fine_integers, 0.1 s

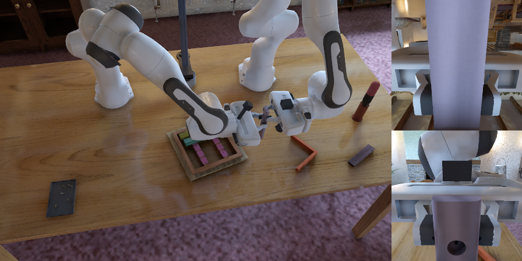R 480 224 194, 0 100 0, 100 0 0, 31. L 479 243 229, 0 -100 0, 100 0 0, 31. Camera 1261 -161 1137, -63 11 -77, 16 99 0
47953,22438,19433,-12055,-12120,-12121,3088,47938,24273,22942,12073,12056,-12135,3137

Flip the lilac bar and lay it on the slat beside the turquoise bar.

47959,22370,19447,-12060,-12115,-12121,2527,47949,24352,22950,12071,12060,-12134,5037
